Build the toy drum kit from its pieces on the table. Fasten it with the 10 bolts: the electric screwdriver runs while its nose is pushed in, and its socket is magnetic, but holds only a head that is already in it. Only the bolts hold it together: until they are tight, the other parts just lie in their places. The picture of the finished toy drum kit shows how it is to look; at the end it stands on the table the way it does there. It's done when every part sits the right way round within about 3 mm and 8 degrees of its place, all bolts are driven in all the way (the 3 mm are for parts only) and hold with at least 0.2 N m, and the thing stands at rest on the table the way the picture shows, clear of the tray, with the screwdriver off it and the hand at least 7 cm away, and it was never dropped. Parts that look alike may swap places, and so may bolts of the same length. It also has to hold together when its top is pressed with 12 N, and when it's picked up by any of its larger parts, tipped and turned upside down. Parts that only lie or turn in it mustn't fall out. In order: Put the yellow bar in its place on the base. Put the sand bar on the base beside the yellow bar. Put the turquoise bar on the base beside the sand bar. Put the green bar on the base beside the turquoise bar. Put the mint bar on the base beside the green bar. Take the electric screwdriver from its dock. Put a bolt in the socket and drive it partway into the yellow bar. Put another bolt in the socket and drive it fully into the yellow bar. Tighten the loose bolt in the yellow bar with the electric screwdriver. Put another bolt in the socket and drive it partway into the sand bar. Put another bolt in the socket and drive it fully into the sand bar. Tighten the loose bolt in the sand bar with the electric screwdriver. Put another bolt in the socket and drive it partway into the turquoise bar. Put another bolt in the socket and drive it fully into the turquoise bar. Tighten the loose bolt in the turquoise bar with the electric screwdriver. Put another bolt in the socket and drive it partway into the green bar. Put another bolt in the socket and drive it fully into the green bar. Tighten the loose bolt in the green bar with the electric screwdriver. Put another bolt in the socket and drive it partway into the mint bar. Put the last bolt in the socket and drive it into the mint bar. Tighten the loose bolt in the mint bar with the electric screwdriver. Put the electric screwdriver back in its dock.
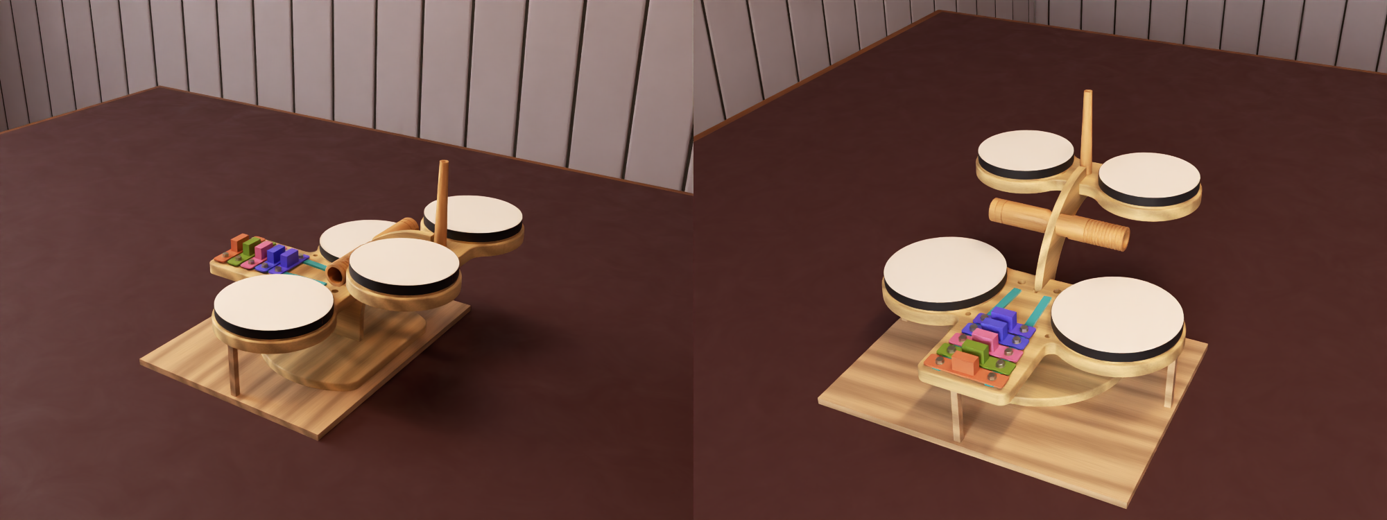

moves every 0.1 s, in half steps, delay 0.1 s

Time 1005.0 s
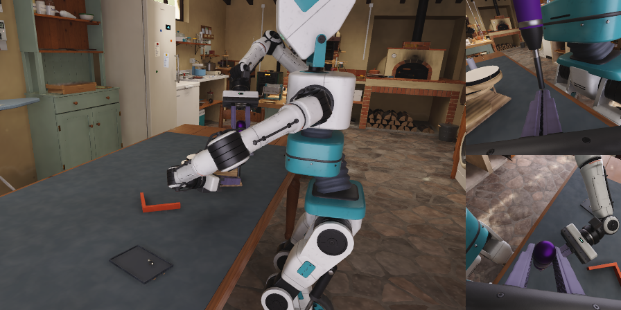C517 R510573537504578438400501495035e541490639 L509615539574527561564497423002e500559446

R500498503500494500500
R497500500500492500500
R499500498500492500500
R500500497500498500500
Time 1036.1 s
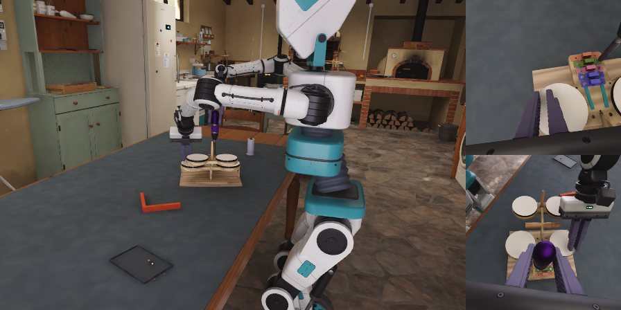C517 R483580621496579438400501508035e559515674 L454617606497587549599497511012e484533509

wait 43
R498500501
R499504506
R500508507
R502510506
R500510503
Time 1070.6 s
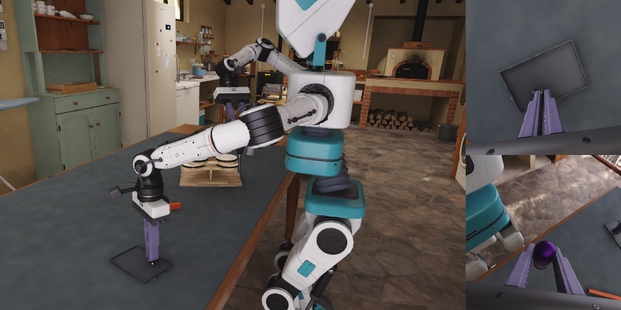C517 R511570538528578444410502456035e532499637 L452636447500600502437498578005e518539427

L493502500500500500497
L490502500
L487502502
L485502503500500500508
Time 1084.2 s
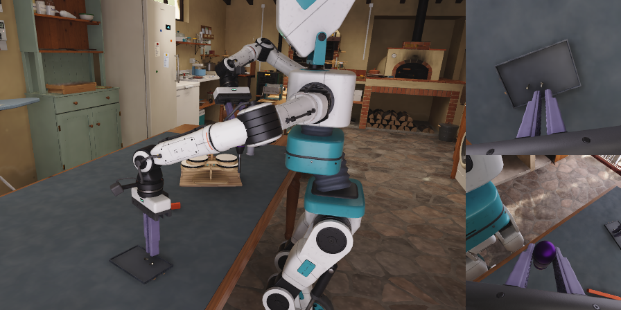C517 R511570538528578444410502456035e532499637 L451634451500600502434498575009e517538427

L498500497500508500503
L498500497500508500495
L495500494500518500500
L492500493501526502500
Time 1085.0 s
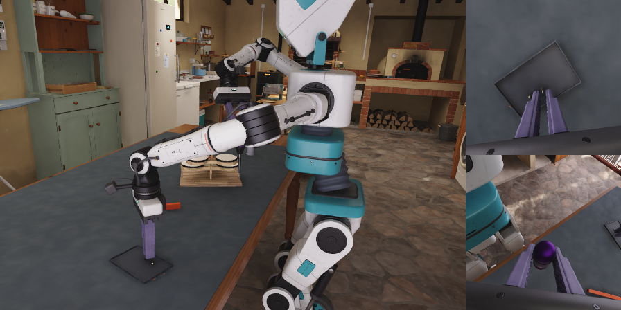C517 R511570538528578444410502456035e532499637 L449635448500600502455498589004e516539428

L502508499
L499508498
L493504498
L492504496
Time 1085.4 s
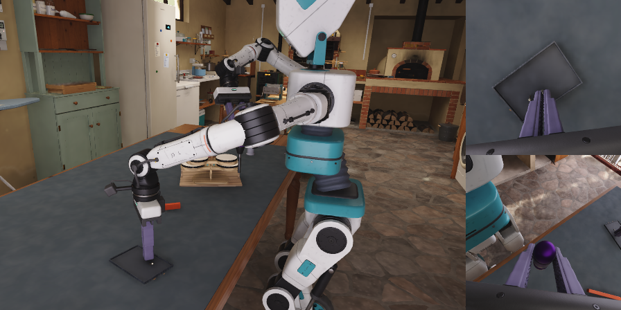C517 R511570538528578444410501456035e532499637 L448636448500600503456497590004e515539429

L491504494
L494500495
L495496496
L500490500500500500509
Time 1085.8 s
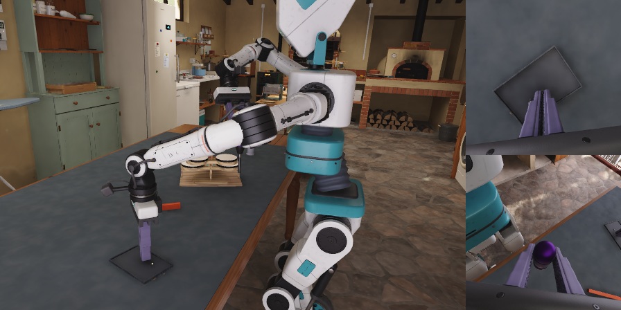C517 R511570538528578444410502456035e532499637 L447636447500600503456498590004e514540429

L509488506
L516492508
L518496507
L515498507
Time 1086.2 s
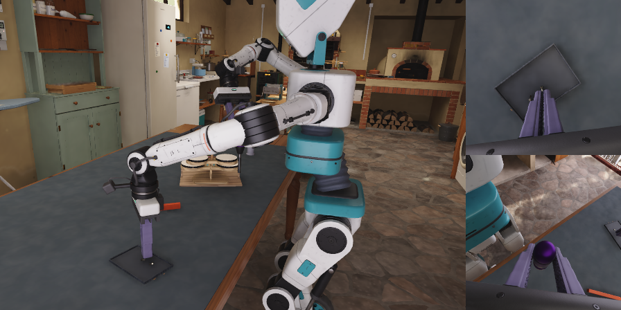C517 R511570538528578444410502456035e532499637 L449634448500600503456497590013e516539428

hold
hold
hold
hold
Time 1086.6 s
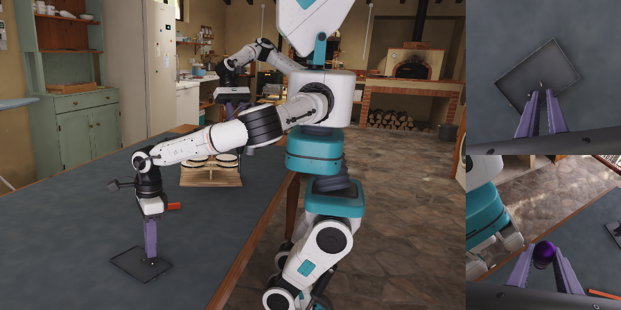C517 R511570538528578444410502456035e532499637 L450634449500600503456497590013e517539427

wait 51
L500500500500498500496
L495504496500496500500
L489506496500494500500
L492506496500494500506
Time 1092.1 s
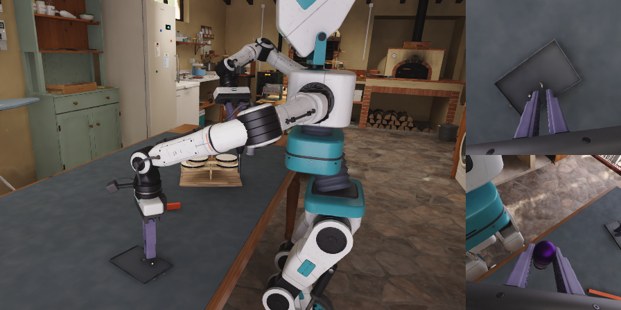C517 R511570538528578444410502456035e532499637 L449635448500600503453497588008e516539428

hold
L497504500
L496506501500498500500
L497508500
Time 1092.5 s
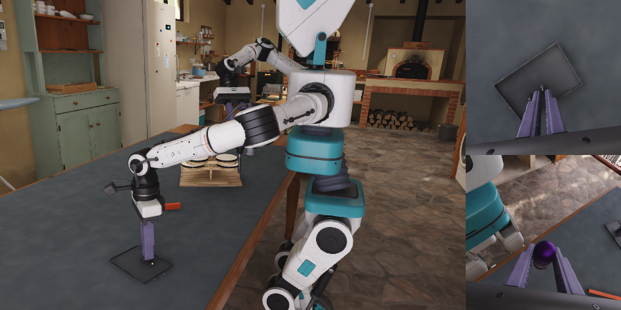C517 R511570538528578444410502456035e532499637 L448636448500600503451498587009e515540429

L499510498
L502510499
L502506499
L500504500
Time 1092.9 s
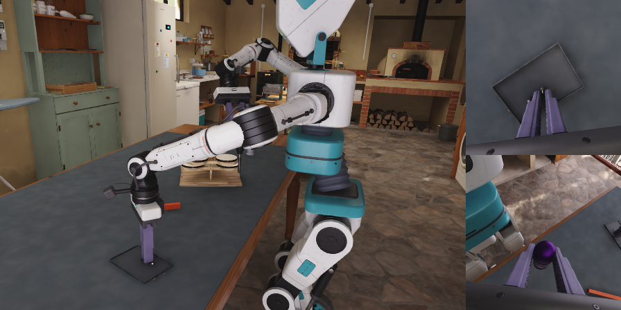C517 R511570538528578444410502456035e532499637 L448637448500600503451498587009e515540429

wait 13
L500502500500500500503
L500502500500500500503
L500502500500500500503
L500502500500500500496
hold
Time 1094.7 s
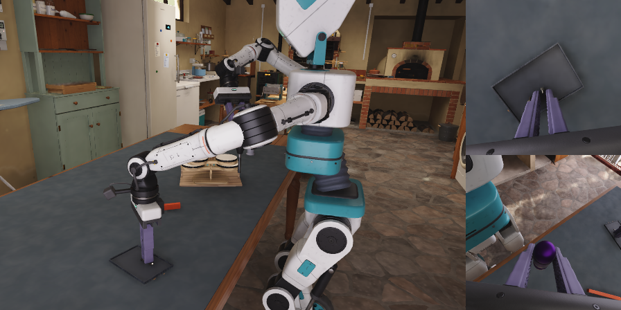C517 R511570538528578444410502456035e532499637 L448637448500600503451498587012e514540429

hold
hold
L500502500500500500495
hold
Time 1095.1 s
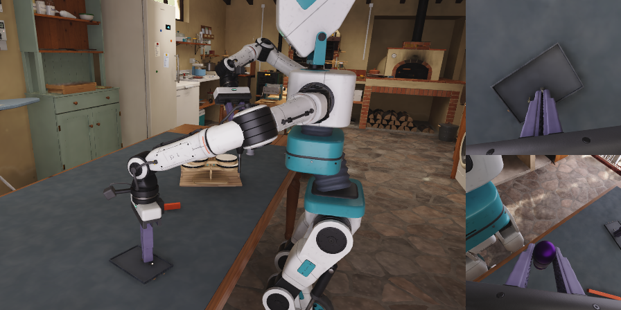C517 R511570538528578444410502456035e532499637 L448637448500600503451498587002e514540429

hold
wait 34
R500498500500504500500 L500494500
R499498498500508500500 L500482500
R498498501500510500500 L507474512495486504500
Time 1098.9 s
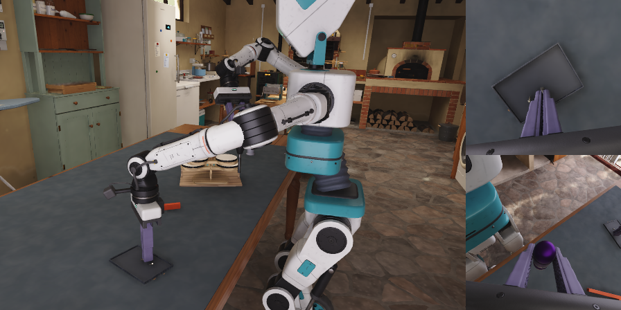C517 R511570538527578444409502459035e533498638 L448636448500600503451498587002e515540429

R498500501500512500500 L516472528490466510500
R500500500500510500500 L524476542486448515500
L530484547483436517500
L534492552479430515500e481492511
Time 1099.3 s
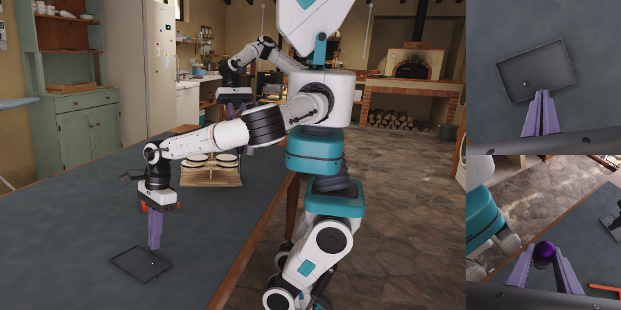C517 R511570538523578442406501465035e534497639 L452631455492599493428499569002e519538426

R498498501 L538494554477426512500
L539490556474426512500
L543492555472426509500e428504561
Re503504500 L544490557471424504500
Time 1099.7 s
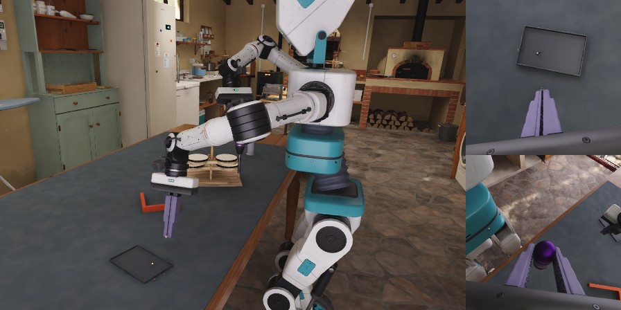C517 R511570538523578442406502465035e533495638 L461629468493594467401498516002e507538435

L547490557472424499500e423508584
L550488558472426496500
L548484562472426493500
L554490562475424486500
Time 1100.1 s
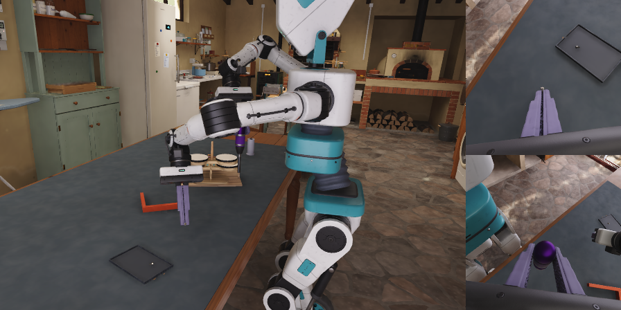C517 R511570538523578442406502465035e534496638 L471627480519584450408498461002e492541454

L553488565475426483500e463516577
L554488570479426481500e471506569
L553486572482426479500e480508557
L552486574485426476500e490512540
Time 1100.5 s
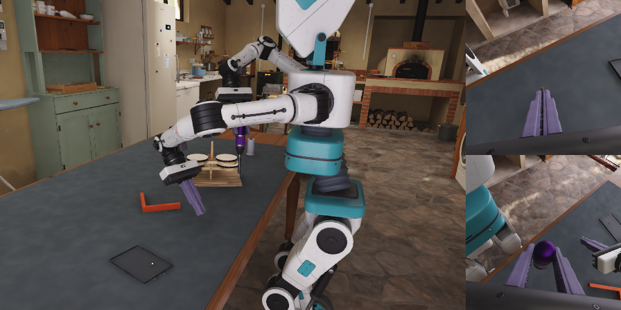C517 R511570538523578442406501465035e534496639 L483624495557571459443498418002e486544469

L550488575488426474500
L548486579493426473500
L548486582497426472500e512528479
L545486584500426473500
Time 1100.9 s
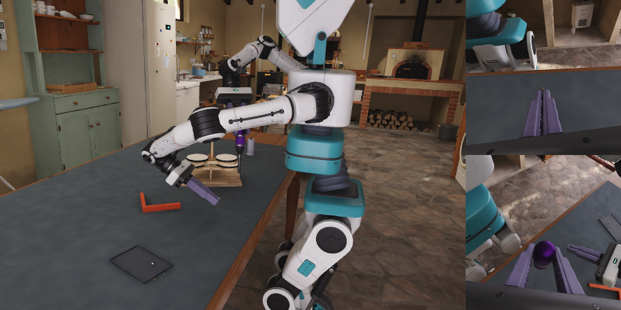C517 R511570538523578442406502465035e534496639 L494621511584554494494498400002e487550470

L542486584504426472500
L536486583509426471500
L533484582513426473500e555540412
L531484572512436479500e561542415
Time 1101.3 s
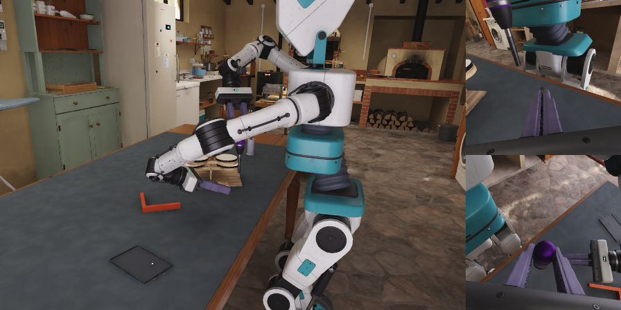C517 R511571538523578442406502465035e534496639 L502618529583535543547498412002e494557456

L529482556508458487500e551530438
L527484540505478494500
L525488527
R500498500 L516492515
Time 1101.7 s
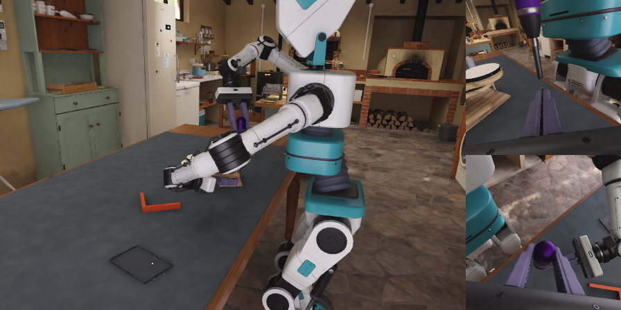C517 R511570538523578442406502465035e534497639 L509615538574528561564497423002e502561447

hold
L503500500
hold
hold
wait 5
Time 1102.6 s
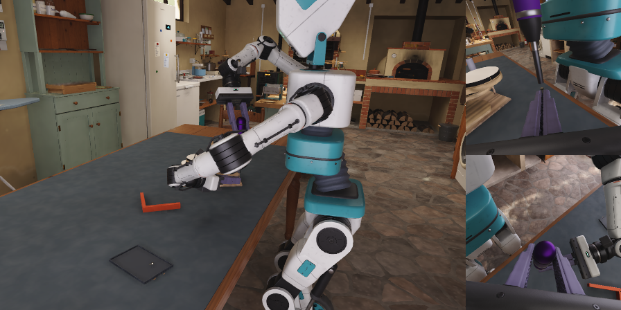C517 R511570538523578442406502465035e534497638 L510615539574528561564497423002e502561447

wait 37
R500500500
R500504500
R500508500
R500510500 L500498500
R500508500
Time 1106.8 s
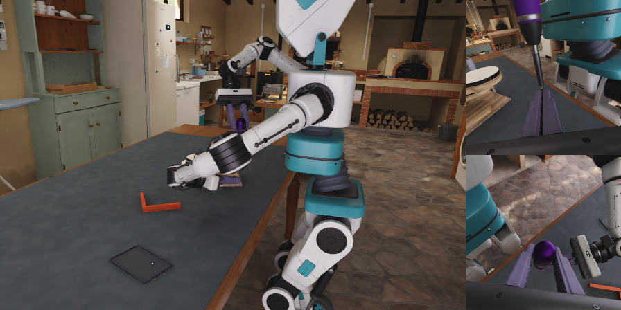C517 R511572538523578442406502465035e534497638 L510615539574528561564497423002e502561447

R500506500
hold
R500502500
hold
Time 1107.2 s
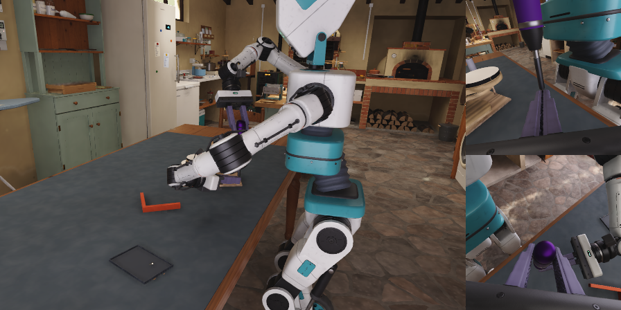C517 R511573538523578442406502465035e533498638 L510615539574528561564497423002e502561447

R499500498500502500500
R502500499
R503498500498502501500
R502498503498500501500
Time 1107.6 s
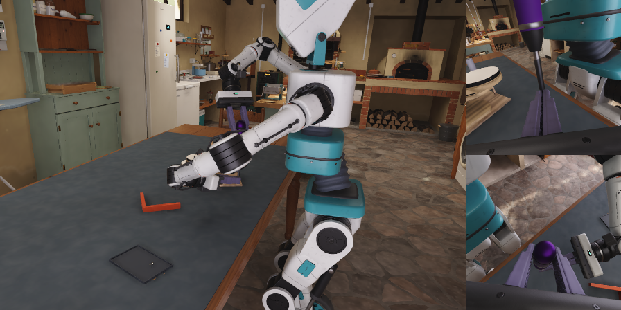C517 R511574538522578442406501466035e534497638 L510615539575528561564497423002e502561447

R499498506499494498500
R497500502500492497500
R499500498502490499500
R502500496
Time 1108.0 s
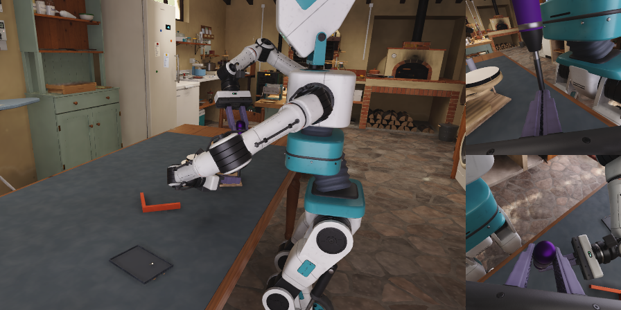C517 R511574538526578443408502461035e532499638 L510615539574528561564497423002e502561447

R503500498500504500500
R503500500498512501500
R500498503498518501500
R497498502499518498500
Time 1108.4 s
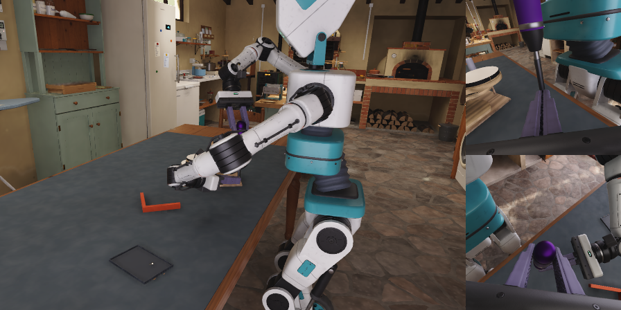C517 R511574538521578441405501468035e534497639 L510615539574528561564497423002e502561447

R496500501500514497500
R497500500502506499500
R502500499500496500500
R503500500500490500500
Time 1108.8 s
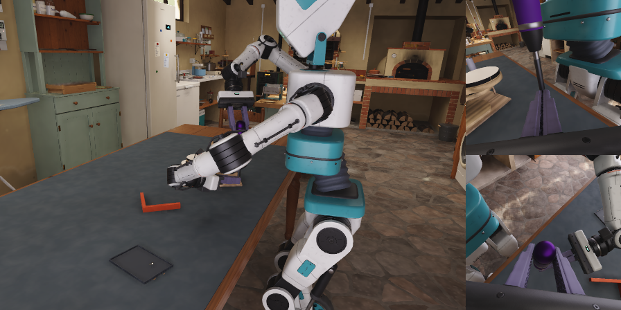C517 R511574538519578440404502473035e535496639 L510615539574528561564497423002e502561447

R503500500500490500500
R502500499500492500500
hold
R500500500
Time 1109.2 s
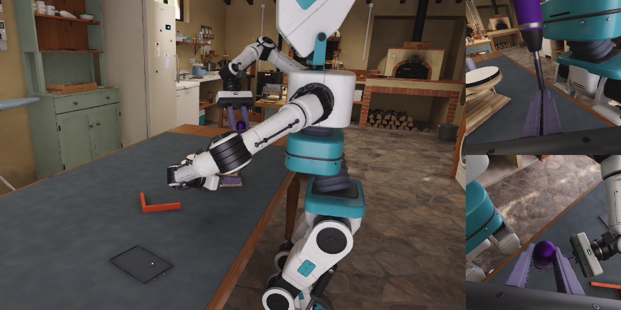C517 R511574538522578442406502467035e533497638 L510615539574528561564497423002e502561447

hold
hold
L500498500502498499500
hold
hold
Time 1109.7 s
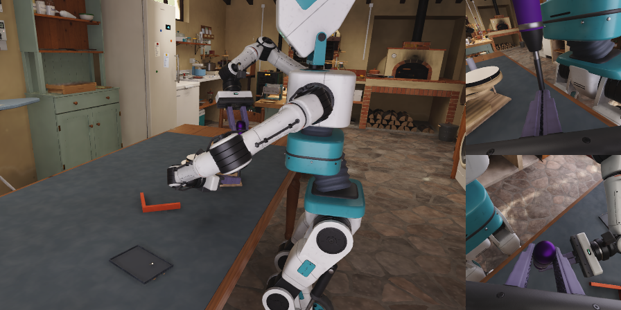C517 R511574538522578442406502467035e533498639 L510615539574528561564497424002e502561446

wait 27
L500500500500500500514
L500500500500500500511
hold
hold
R500498500
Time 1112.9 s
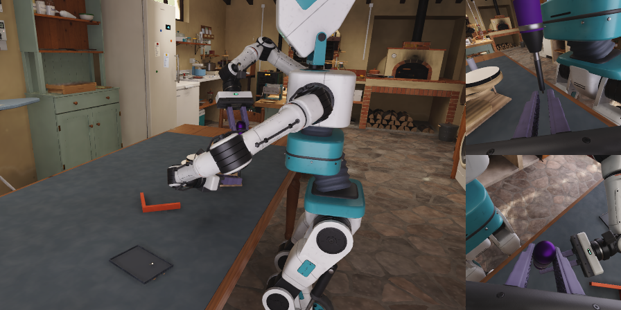C517 R511574538522578442406502467035e533498638 L510615539574528561564498424016e502561446

hold
R500494500 L499502498
R498484501 L490504493
R497472510 L480498487498500501500
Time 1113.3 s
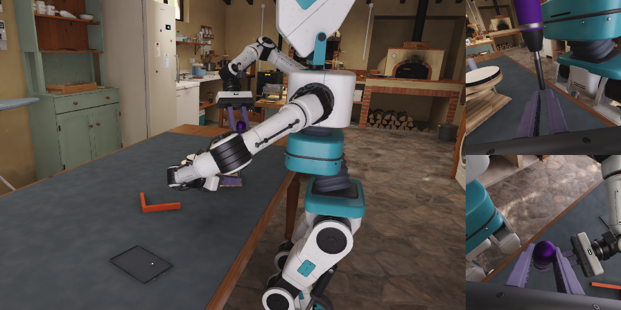C517 R511573538522578442406502467035e534497639 L509615539574528561564498424013e502561446

R488460534500504500500 L472480493492498509500
R480454560498508501500 L469458505483494517500
R473454582498512501500 L469434523478488524500
R472460593500512500500 L471418531473486527500
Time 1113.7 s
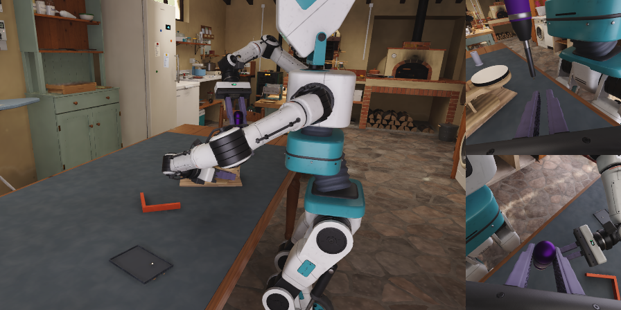C517 R507564550518578440404501472035e541495648 L502607540567542561568497427013e502553443

R468470598500514500500 L469414535470486530500
R466480599500514500500 L466418538467484529500
R466490602500514500500 L462422543466482528500
R466496602502514499500 L460426547464480529500e463424547
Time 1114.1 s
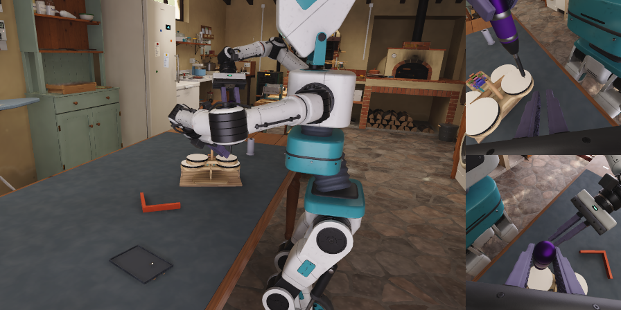C517 R500559572512578438401501483035e551497660 L495588548547570554577497437013e498539445

R467502604502512499500 L455432553461476529500
R468508601500512500500 L448442561462474526500
R468516601500514500500 L441456568462470523500
R468518601501514502500 L437466574466468518500e472422620
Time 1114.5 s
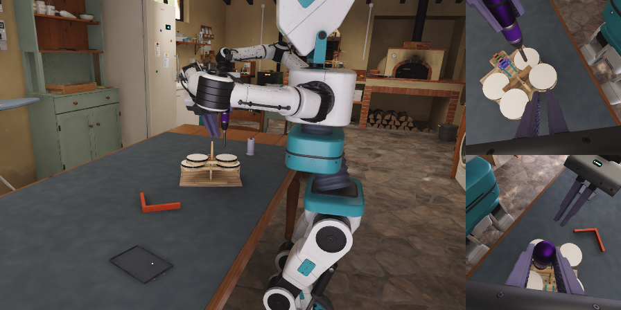C517 R493561594506578438400502493035e557502668 L484575561523590537588497453013e488521464

R468526598500514500500 L438482578472466513500
R467534597500514500500e513526518 L438498581482466509500
R468542591500512500500 L440518584492466503500
R472548583501510502500 L443536582501466502500
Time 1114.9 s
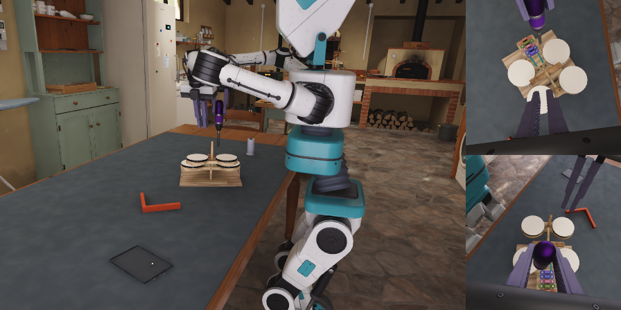C517 R486569615500578437400501503035e560508672 L471574579509596526597497477013e485513489

R479548565503510500500 L450556574508470501500
R485540543 L457572566514474499500
R493530520500504500500 L461582559517478500500
R496522505 L465588553518480501500e493552520
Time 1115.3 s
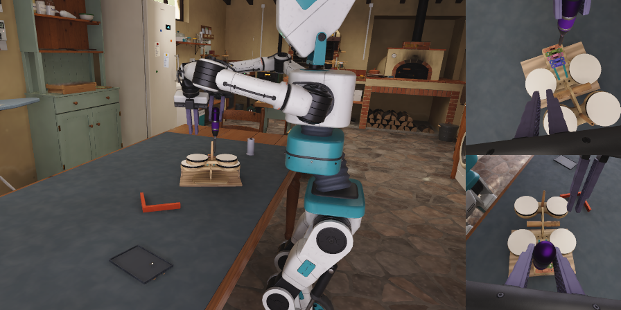C517 R483577625497578438400501507035e560513674 L462586593504594532600497495013e484518499

R500512500500500500500 L471594549520482500500
L472594543520484500500
L476586535517486500500
L483574527514490502500e501546512
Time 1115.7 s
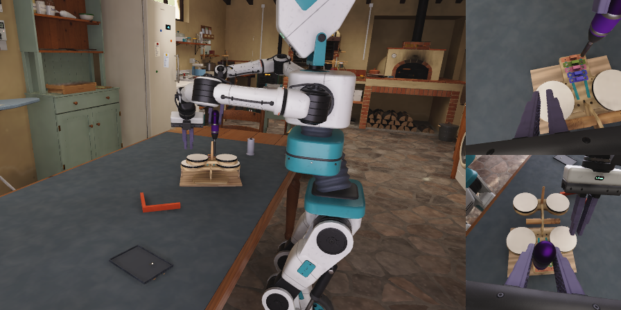C517 R482580626496578438400501508035e560515674 L455607604499589545600497509013e483534504

Re499494498 L492556516508494501500
L496536505e501522502
Re498490501 L497520500
L502518496
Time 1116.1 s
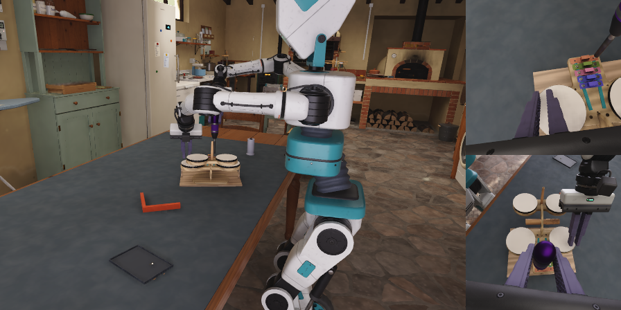C517 R483580625497578438400502508035e560514674 L454616606497587548599497511013e483539506

L500508500
L502514499
L500510500
L499510498
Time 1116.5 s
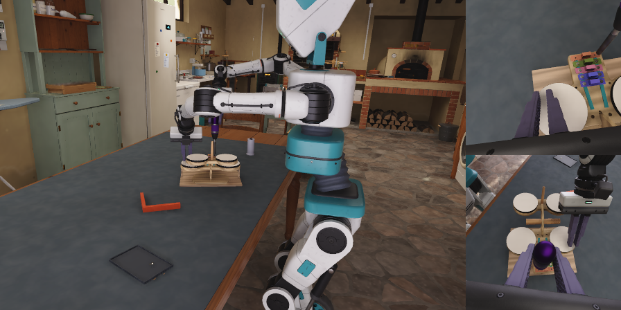C517 R482580625496578438400501508035e559514674 L454617606497587549599497511013e483539506

L499510498500500500500
hold
hold
hold
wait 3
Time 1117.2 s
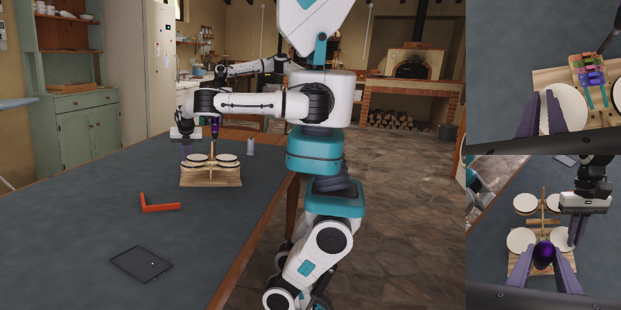C517 R482580625496578438400501508035e559514674 L454617606497587549599497511013e483539506

hold
hold
hold
hold
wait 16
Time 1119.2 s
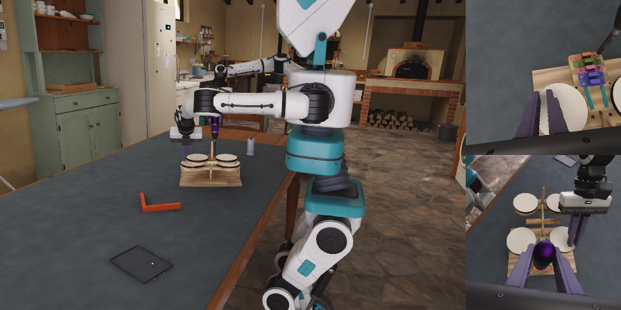C517 R482580625496578438400501508035e559514674 L454617606497587549599497511013e483539506

hold
hold
hold
hold
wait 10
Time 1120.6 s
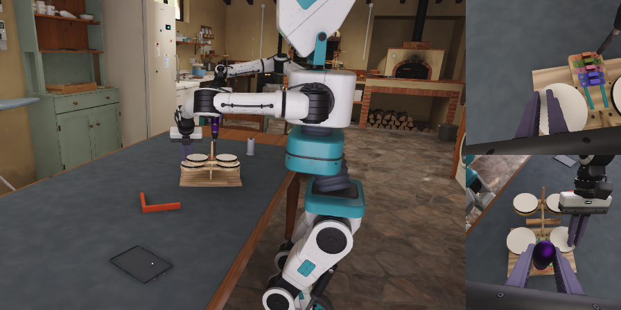C517 R482580625496578438400501508035e559514674 L454617606497587549599497511013e483539506

hold
hold
hold
hold
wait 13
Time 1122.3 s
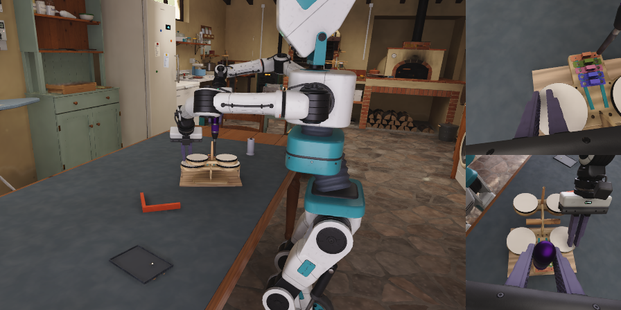C517 R482580625496578438400501508035e559514674 L454617606497587549599497511013e483539506

hold
hold
hold
hold
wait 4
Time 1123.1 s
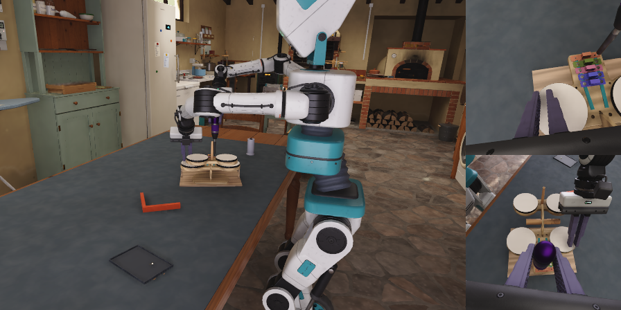C517 R482580625496578438400501508035e559514674 L454617606497587549599497511013e483539506

hold
hold
hold
hold
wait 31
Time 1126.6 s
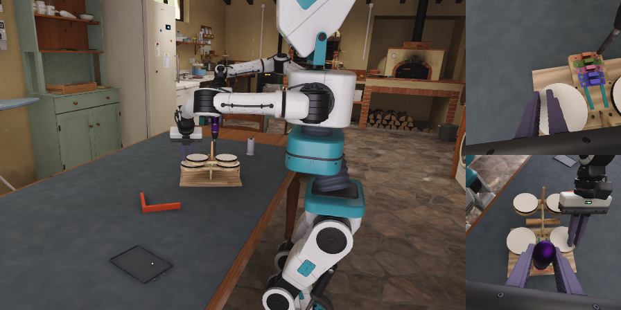C517 R482580625496578438400501508035e559514674 L454617606497587549599497511013e483539506

hold
hold
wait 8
R499502506
R499504508
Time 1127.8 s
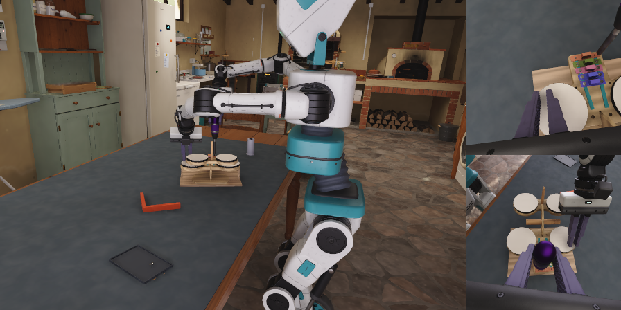C517 R482580626496578438400501508035e559514674 L454617606497587549599497511013e483539506

R499506508
R498506504
R498506501
R500506500
